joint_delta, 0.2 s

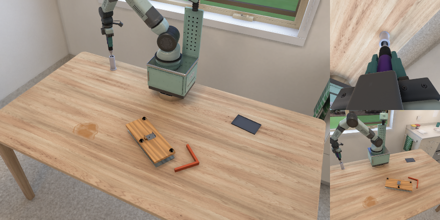R joints 76 39 -28 106 26 42 -78, -60 -500 205, 0 0 -100, -66 -75 0, 30. Camera 1369 608 1160, -68 -32 -66, -44 90 1

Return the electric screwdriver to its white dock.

R511522518506515470488470
